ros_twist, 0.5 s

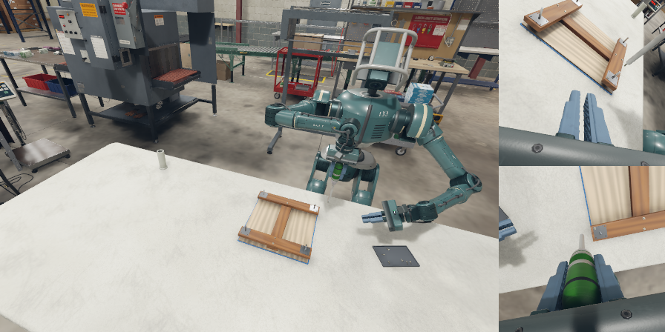R 390 -77 1024, 1 0 -100, 1 -100 0, 31. L 444 74 882, 8 -88 -48, -91 -26 33, 7. Base. Camera 1263 -159 1595, -78 -26 -56, -34 94 4

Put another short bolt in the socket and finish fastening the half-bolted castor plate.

right_twist: {linear: {x: -0.068, y: -0.114, z: -0.056}, angular: {x: 0.00, y: -0.01, z: 0.91}}
right_gripper: {position: 0.000}
left_twist: {linear: {x: 0.035, y: 0.103, z: -0.021}, angular: {x: 0.57, y: 0.80, z: 0.60}}
left_gripper: {position: 0.009}
cmd_vel: {linear: {x: 0.000, y: 0.000}, angular: {z: 0.000}}
